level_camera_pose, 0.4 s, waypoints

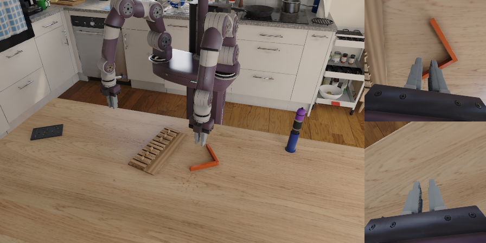R -362 775 1230, 0 100 -1, 87 0 -50, 18. L 77 782 942, -1 100 0, 87 1 -49, 18. Base. Camera 876, 0 58 81, 100 0 0
R409694558500600499587500450018 L519695485499600500587501451018 B500500500

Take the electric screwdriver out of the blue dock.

L535694486500600500587500451018
